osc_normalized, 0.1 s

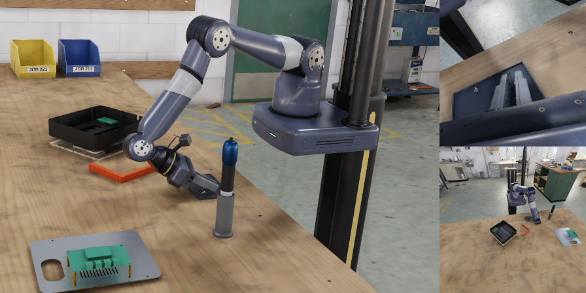R 406 203 24, -86 17 -47, 20 98 0, 11. Base. Camera 1008 1575 664, -39 -86 -33, -92 38 8

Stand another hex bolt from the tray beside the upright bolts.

[0.000, 0.004, -0.007, 0.000, 0.000, 0.000, 0.80, 0.000, 0.000, 0.000]
